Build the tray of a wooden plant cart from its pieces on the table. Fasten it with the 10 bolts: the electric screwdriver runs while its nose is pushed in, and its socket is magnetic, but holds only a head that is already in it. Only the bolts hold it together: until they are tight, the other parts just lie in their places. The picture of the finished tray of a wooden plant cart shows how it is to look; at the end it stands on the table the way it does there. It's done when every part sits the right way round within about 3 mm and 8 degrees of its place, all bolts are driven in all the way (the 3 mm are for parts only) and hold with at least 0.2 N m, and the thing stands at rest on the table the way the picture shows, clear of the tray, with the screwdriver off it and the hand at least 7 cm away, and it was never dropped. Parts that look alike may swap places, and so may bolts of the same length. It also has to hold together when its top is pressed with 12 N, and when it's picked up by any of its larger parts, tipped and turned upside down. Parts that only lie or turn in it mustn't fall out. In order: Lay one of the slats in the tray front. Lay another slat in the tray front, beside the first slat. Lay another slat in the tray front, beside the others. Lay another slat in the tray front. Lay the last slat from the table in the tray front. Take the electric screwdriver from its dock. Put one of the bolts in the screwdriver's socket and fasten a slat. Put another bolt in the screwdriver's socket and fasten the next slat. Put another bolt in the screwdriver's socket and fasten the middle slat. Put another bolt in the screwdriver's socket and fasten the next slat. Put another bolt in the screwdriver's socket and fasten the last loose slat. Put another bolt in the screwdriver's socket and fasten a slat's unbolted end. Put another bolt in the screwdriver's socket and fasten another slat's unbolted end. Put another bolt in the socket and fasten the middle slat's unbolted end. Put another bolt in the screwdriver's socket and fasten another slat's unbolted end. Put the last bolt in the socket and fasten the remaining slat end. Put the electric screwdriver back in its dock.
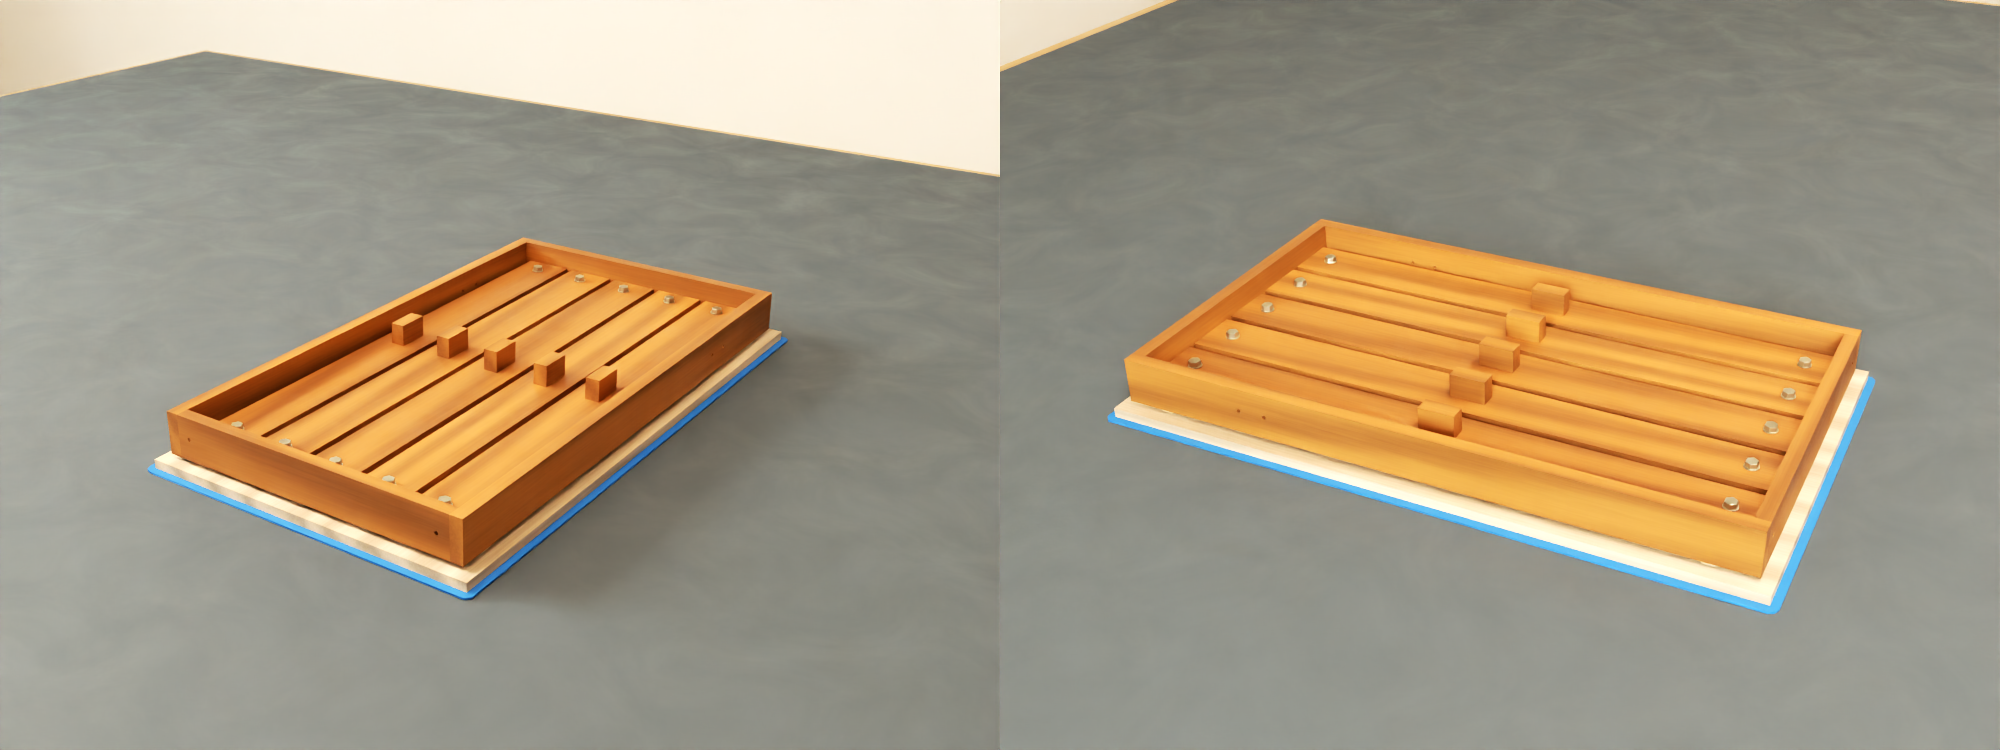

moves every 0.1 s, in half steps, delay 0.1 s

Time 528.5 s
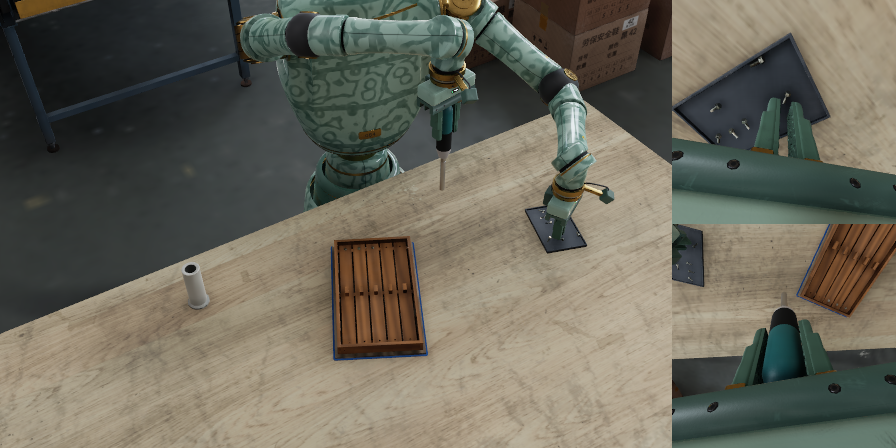C544 R537757580501600500420501440031e471713609 L607840587498600501447500415010e614787660

L499510502
L501506503
L499504502
hold
hold
L499502502500500500497
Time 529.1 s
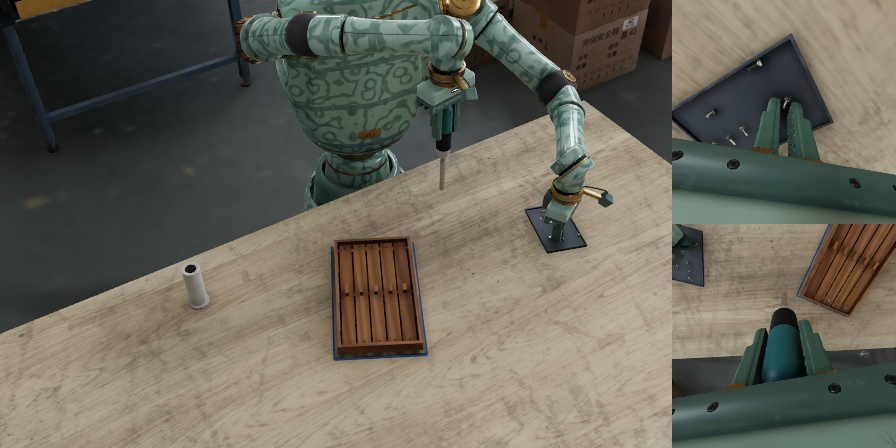C544 R537756580501600500420501440031e471713609 L607842587499600500447500415010e613788660

hold
L499502502499500502497
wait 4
L500502500500500500504
hold
hold
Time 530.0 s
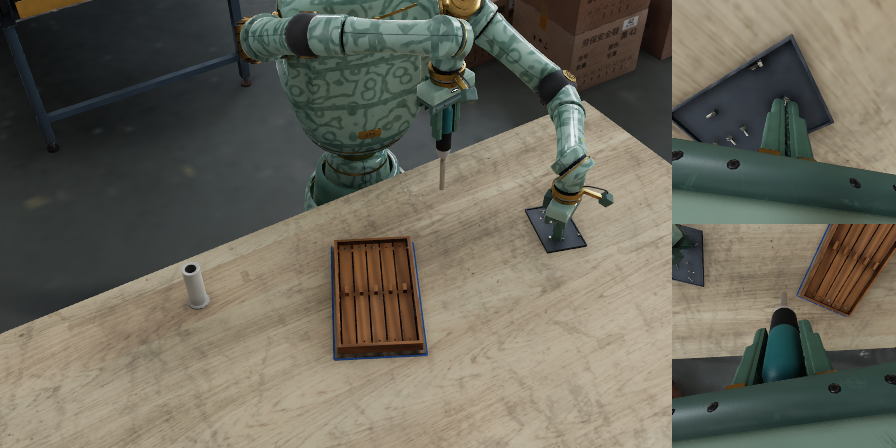C544 R537756580501600500420501440031e471713609 L607842588498600500447499415002e613788660

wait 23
L497498501
L497492501
L497480501497502497500
L494464499496504489500
L486454498491508481500
L475446497485514471500
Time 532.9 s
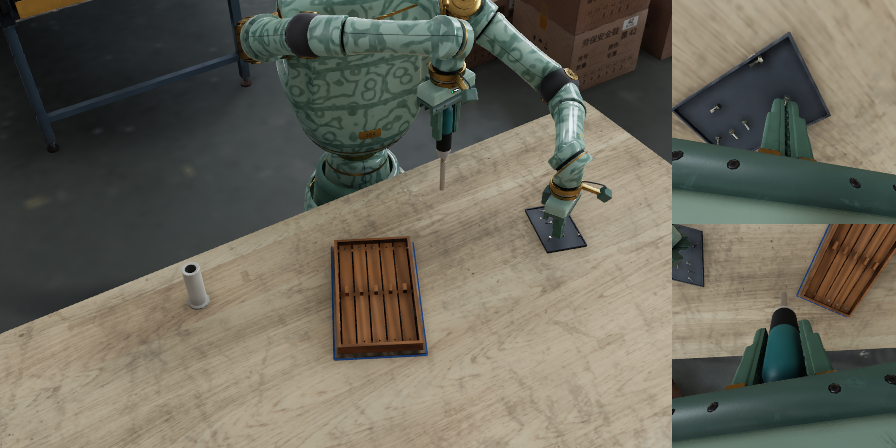C544 R537756580501600500420501440031e471713609 L606838587502600498446500416002e614787661

L459442495478520462500
L441442491470526454500
L424450488464532453500
L414458487459536455500
L405464486456540462500
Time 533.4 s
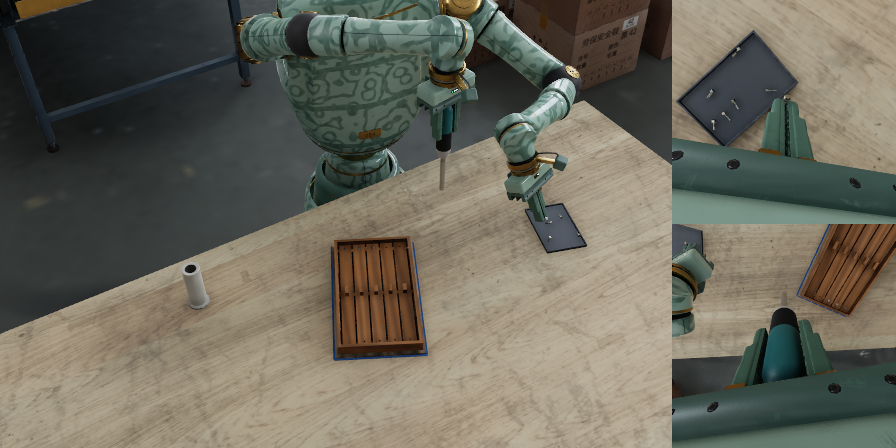C544 R537756580501600500420501440031e471713609 L593823585535589470429504429002e615786661

L399468485453544468500
L395472485451548473500
L392472486452550480500
L389470487453554488500
L389468489455556493500
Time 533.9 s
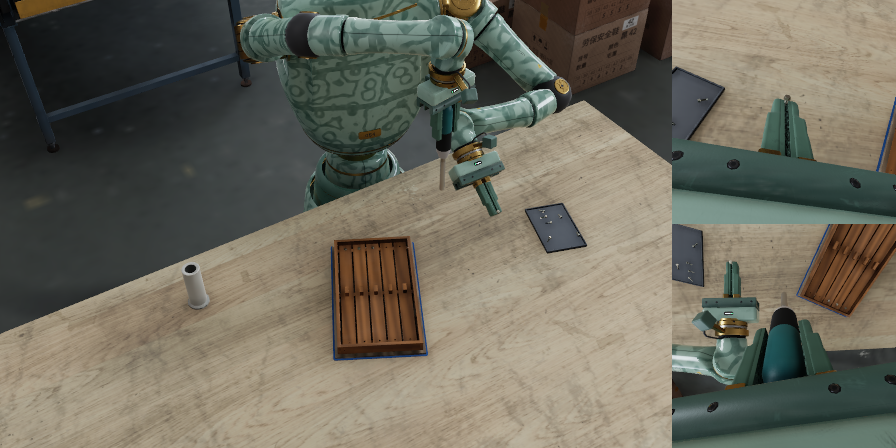C544 R537756580501600500420501440031e471713609 L566815582533553422407502463002e610792660

L399472492460552495500
L413476494466546498500e506480487
L435482497476536500500
L456488500485524500500
L476492500492514499500
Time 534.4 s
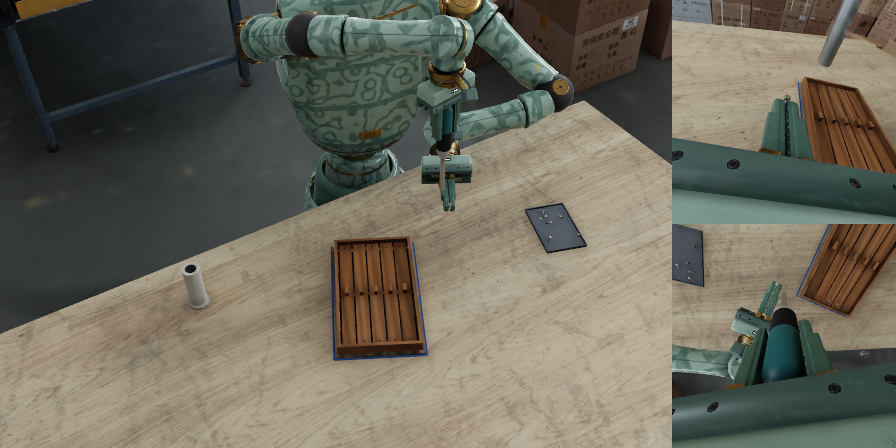C544 R537757580501600500420501440031e471713609 L541808580495521402400499505002e611789658

hold
hold
hold
hold
hold
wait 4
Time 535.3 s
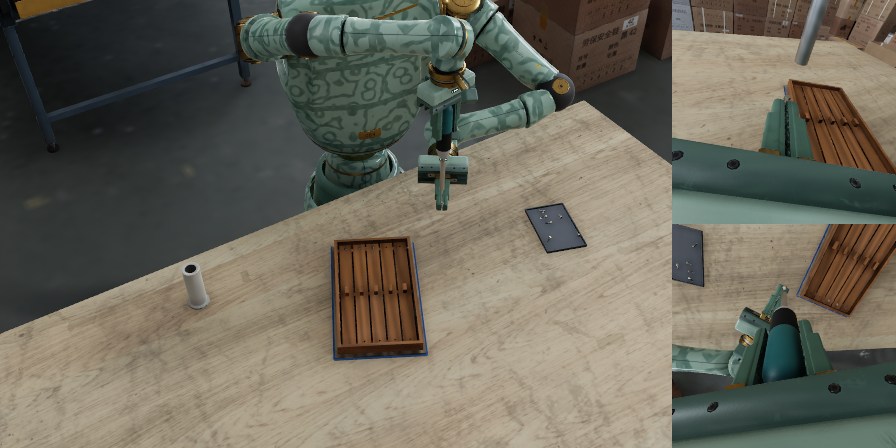C544 R537757580501600500420501440031e471713609 L538807580489518402401500511002e611788657

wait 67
R499500502
R499508502500504500500
R498518499500510500500
R499526497500512500500
R501528498500512500500
R500522500500508500500
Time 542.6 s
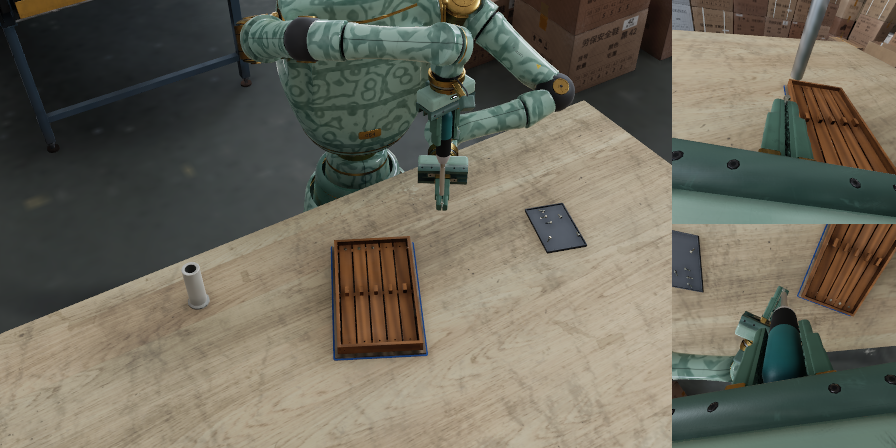C544 R537761580501600500417501445031e470715607 L538807580489518402401500511002e611788657

R499514502500504500500
R499508502
R499506502500498500500 L499498502
R499502502500490500500
R501500503500482500500
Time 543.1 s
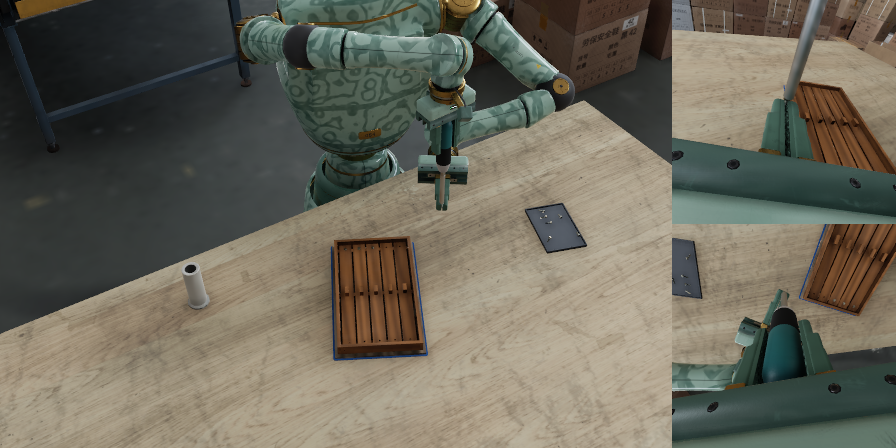C544 R538766580501600500415501448031e470717605 L538807580489518402401500511002e611788657

R501500503498478499500 L499496502497500501500
R501500503498480499500
R500500500500496500500
R500500500500510500500
R499500502500510500500
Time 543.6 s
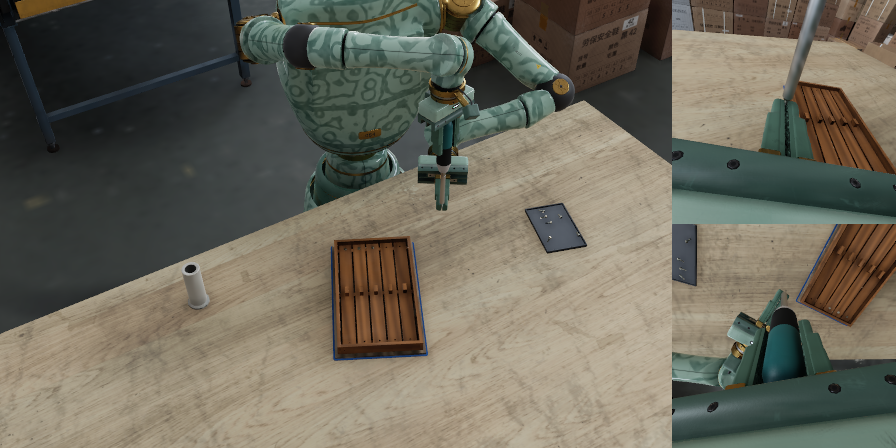C544 R538766580501600500423501437031e470717605 L538807580489518402401499511002e611789658

hold
hold
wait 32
L499498502500500500514
L499498502500500500506
L499500502500500500496
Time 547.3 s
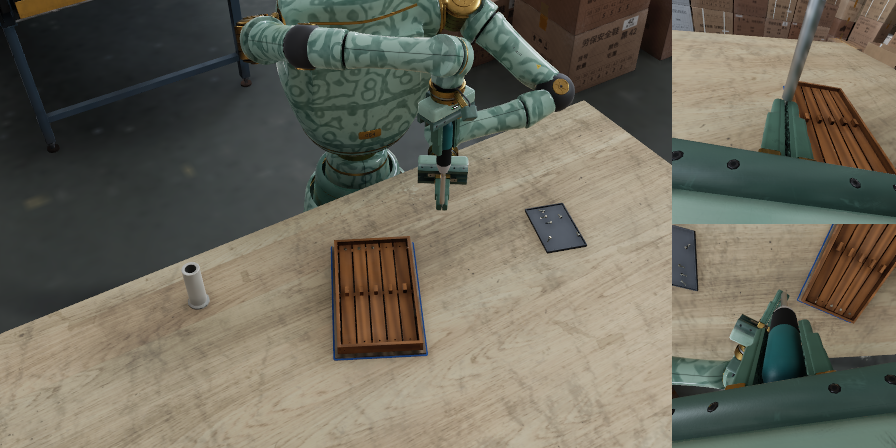C544 R538766580501600500420501440031e470717605 L538807580489517402401499511014e611789658

hold
R500496500
R500492500
R499486502
R499478502
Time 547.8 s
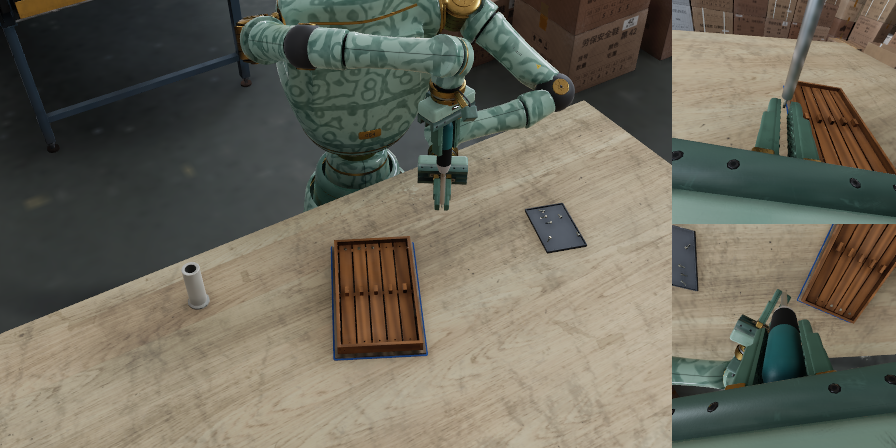C544 R538766579501600500420501440031e470717606 L538807580489517402401499511009e611789658

R499474502
R499476502 L500498500500500500503
R499482502 L500498500500500500503
R499488502 L499498502500500500496
hold
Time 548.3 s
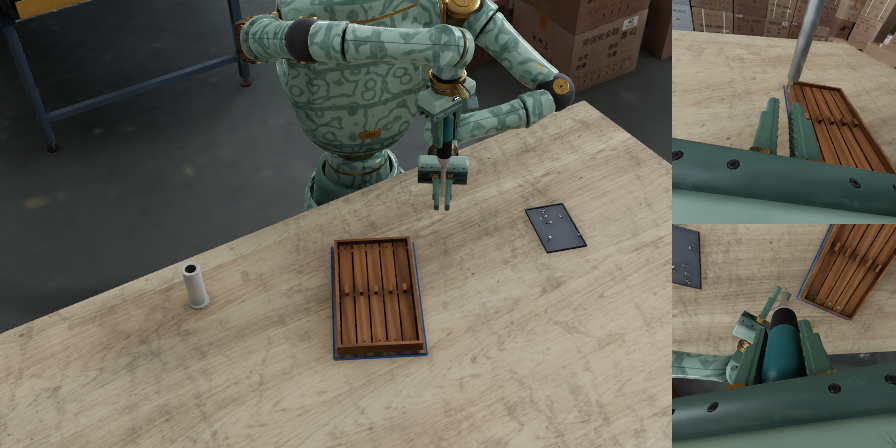C544 R538761580501600500420501440031e471715607 L538807580489518402401499511012e611789658

hold
hold
hold
hold
hold
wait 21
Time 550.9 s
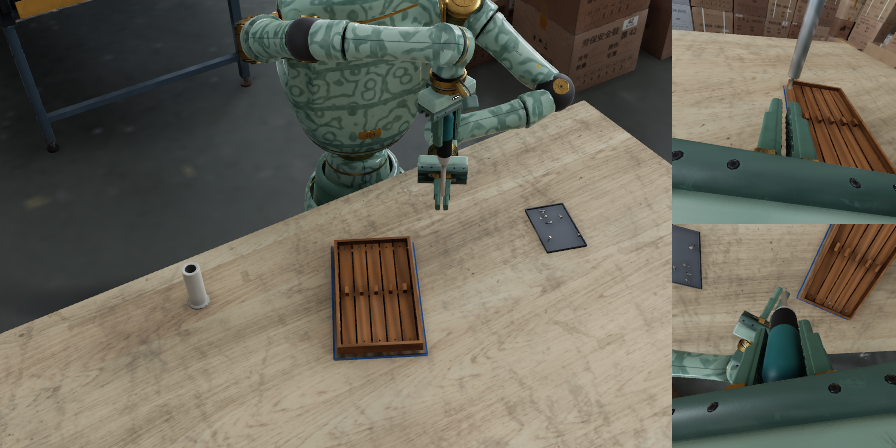C544 R538760580501600500420501440031e471715608 L538807580489518402401499511006e611789658

hold
hold
hold
hold
hold
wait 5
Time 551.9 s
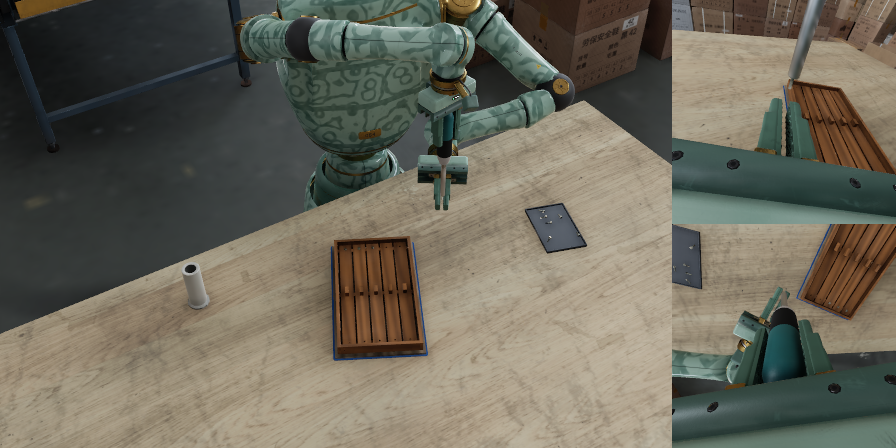C544 R538760580501600500420501440031e471715608 L538807580489518402401499511006e611789658

hold
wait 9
R497498501
R492504503 L504500506501500503500
R485510504 L509502513506498507500
R474522504 L519506517511494518500
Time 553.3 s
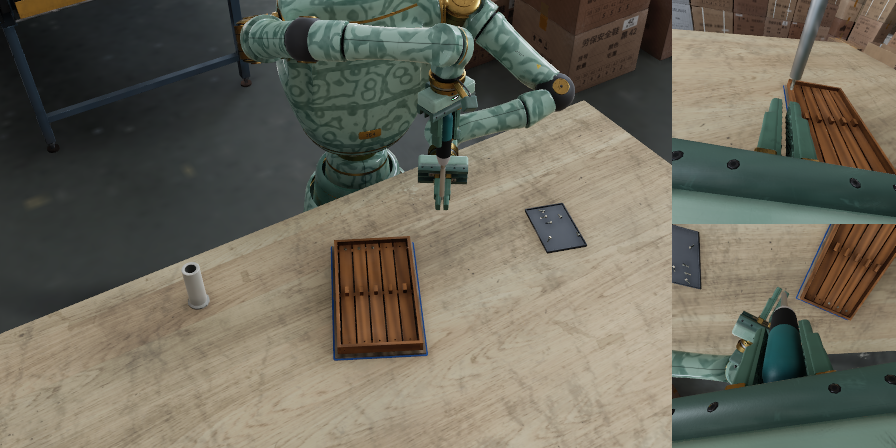C544 R537761580501600500420500440031e470715607 L538807580489518402401498511006e612788658

R463532503 L531512518521490531500
R452544505 L545520516532484545500
R445550506 L556524512538478557500
R439554508 L565524507544470564500e534468533
R439554508 L569524503547464565500
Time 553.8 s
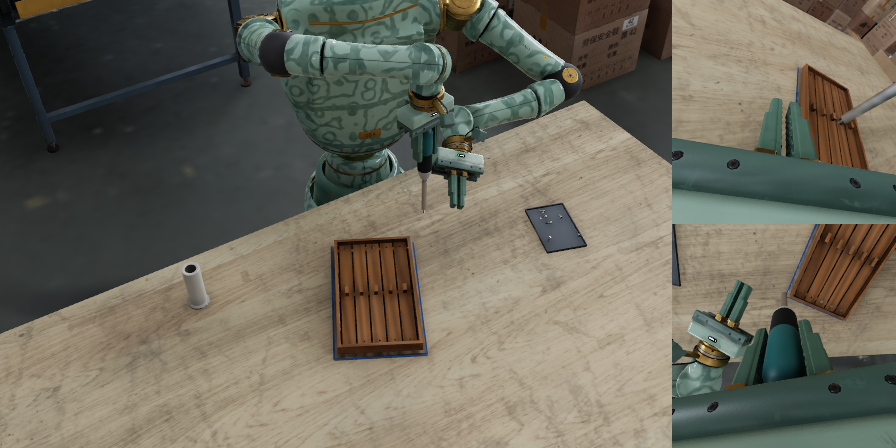C544 R526772580501600499420500440031e456718600 L549811584492538408407463493006e618786667

R442554507 L571522499548456563500
R447554507 L572520500549450562500
R452546505 L572522500549446557500
R461538504 L571524499547442552505
R471526502 L570526501547436546500
